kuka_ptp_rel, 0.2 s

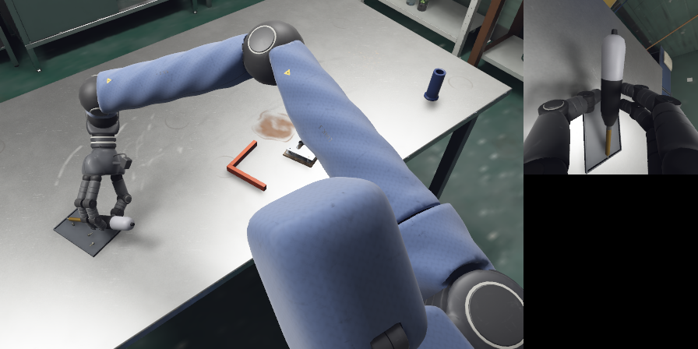R joints 104 1 -124 69 -51 71 48, 737 188 65, -66 32 -68, -28 74 62, 26, tips 0 -25 176, 15 23 177, -15 23 177. Torso joints 533. Base. Camera -23 142 997, 58 -30 -76, -46 -89 0

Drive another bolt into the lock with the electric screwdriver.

PTP_REL {A1 2.18, A2 -2.24, A3 -2.46, A4 0.25, A5 -0.51, A6 -0.77, A7 -0.91}
GRIP(11.1)
